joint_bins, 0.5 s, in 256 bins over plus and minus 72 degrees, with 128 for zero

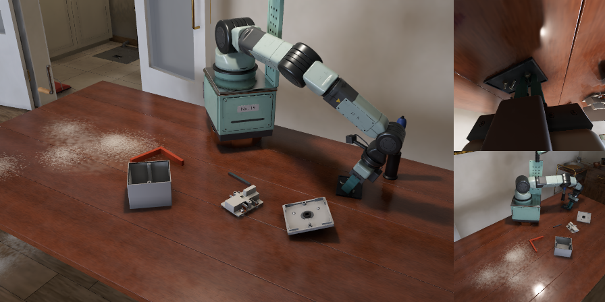R joints -101 85 42 55 -48 81 11, -242 445 20, 28 -33 -90, 77 64 0, 11. Camera 419 1519 820, -21 -85 -49, -97 24 1

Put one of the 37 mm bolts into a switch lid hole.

129 127 128 130 128 127 129 0
